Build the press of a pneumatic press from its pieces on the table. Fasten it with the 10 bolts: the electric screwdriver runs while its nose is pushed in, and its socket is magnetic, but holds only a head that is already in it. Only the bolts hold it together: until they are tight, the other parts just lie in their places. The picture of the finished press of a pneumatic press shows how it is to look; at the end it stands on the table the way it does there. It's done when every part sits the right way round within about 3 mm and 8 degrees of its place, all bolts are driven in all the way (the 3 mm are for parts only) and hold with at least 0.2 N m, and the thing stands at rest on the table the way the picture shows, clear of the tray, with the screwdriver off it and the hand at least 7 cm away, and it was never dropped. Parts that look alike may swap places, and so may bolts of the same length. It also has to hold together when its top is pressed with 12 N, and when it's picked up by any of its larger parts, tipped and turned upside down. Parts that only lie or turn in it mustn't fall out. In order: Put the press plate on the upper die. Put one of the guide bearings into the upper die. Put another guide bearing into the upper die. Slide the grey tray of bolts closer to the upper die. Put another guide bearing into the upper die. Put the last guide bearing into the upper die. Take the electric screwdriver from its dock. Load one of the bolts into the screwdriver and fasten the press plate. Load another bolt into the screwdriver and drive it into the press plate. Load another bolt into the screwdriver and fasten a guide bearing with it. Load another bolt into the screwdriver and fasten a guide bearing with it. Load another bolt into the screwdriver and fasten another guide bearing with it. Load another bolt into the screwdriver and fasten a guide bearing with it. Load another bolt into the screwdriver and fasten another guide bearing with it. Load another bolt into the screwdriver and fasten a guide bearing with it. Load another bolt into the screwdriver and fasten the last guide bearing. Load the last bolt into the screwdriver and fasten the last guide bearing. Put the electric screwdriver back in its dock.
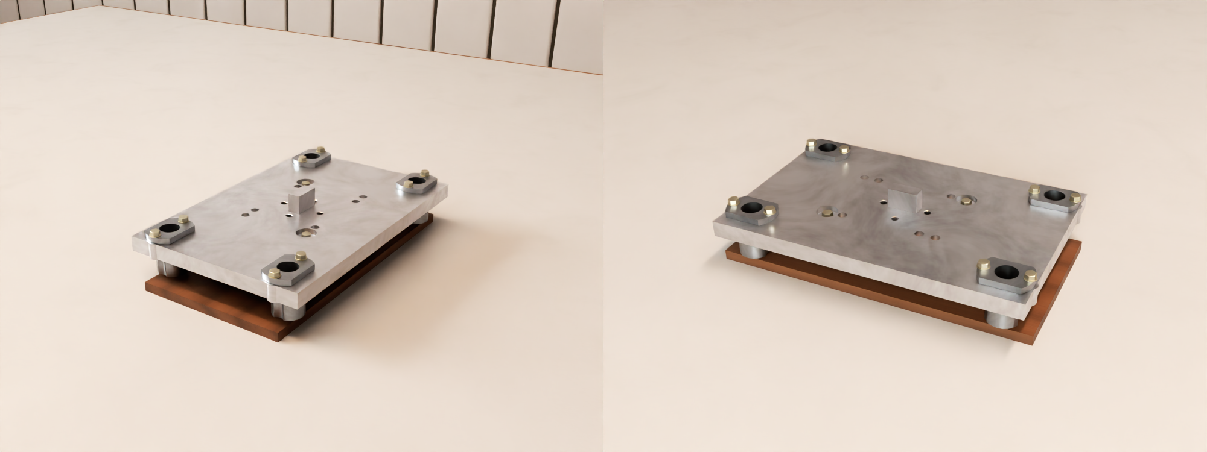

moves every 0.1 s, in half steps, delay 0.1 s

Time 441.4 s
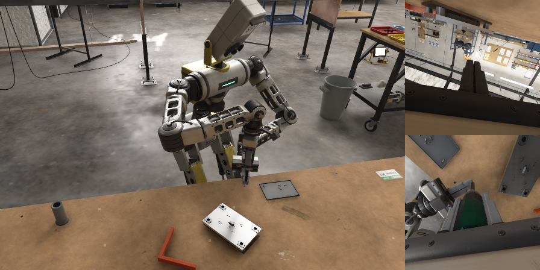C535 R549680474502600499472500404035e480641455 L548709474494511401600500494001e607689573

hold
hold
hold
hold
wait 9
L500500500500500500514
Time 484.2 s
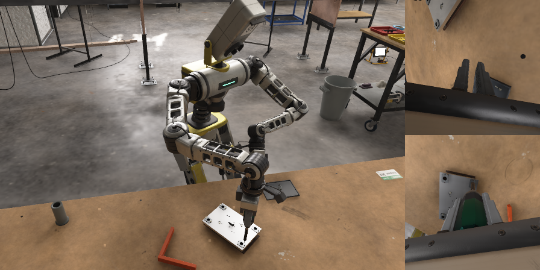C535 R542690411503600499472500404035e483643455 L561715481499575433485566574014e614676566

R501508502 L516506510527448538500
R501502502 L515506511527446535500
L515506511527444532500
L516506513526442528500
L518506511526440525500
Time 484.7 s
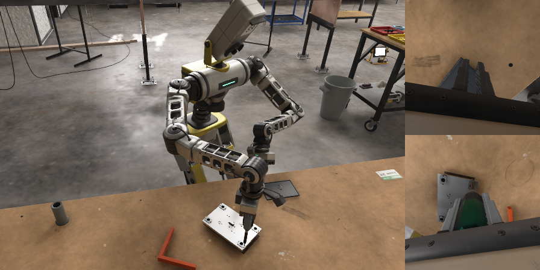C535 R542692411503600499472500404035e483643455 L566717483500589454431533565014e609680564

L516504513525438523500
L516504513525438520500e482502482
L516504513526438518500
L518502511524438513500
L515502511523440512500
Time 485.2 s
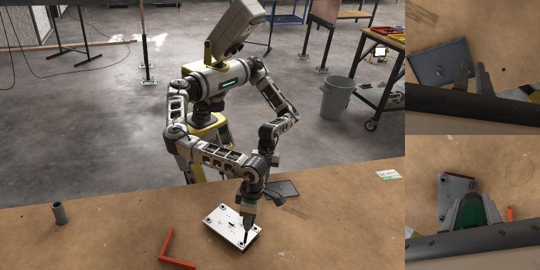C535 R542692411503600499472500404035e483643455 L570718486501597475403508525014e605682560

L512504511521448509500
L509506508515462505500
L507510505510476502500
L503512503504486502500
L501514502503494500500
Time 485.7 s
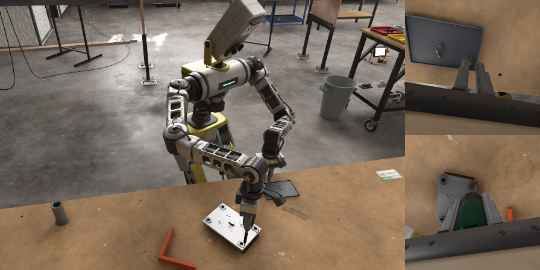C535 R542692411503600499472500404035e483643455 L573720488501600493401500483014e600683557

L500514500
L500512500500500500500
hold
hold
hold
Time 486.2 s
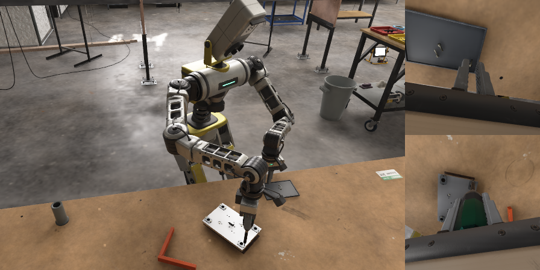C535 R542692411503600499472500404035e483643455 L573722489501600493402500481014e599683557

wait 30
L500506503
R500500503 L497518508504496502500
R500502503 L496526511507494502500
R500502500 L498524507
R499502498 L501520504
